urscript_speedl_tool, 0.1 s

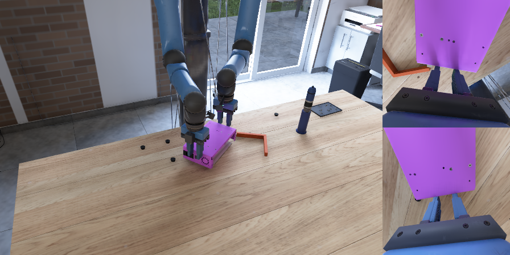R 18 715 869, 1 100 -1, 85 -1 -53, 30. L 150 715 1080, 4 100 5, -85 1 53, 31. Base. Camera 1547, 0 56 83, 100 0 0

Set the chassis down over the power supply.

speedl(in_tool([0.005, 0.000, 0.013, 0.00, 0.00, 0.00]), a=5) # right
rq_move(174) # right
speedl(in_tool([0.006, -0.002, 0.012, 0.00, 0.00, 0.00]), a=5) # left
rq_move(173) # left
set_base([0.000, 0.000, 0.00])
